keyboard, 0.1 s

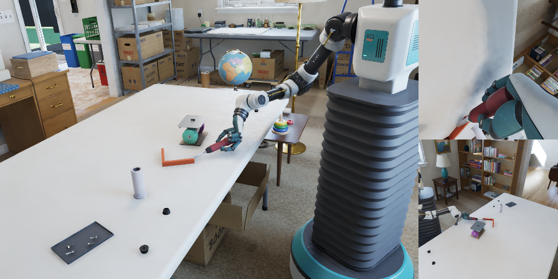R 23 636 1296, -87 31 -38, 49 58 -65, 23, tips 17 31 123, 23 68 125, 7 69 124, -10 43 56, -22 42 51. Base. Camera 682, -2 43 90, 100 4 0

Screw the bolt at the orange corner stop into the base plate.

> a3 x15
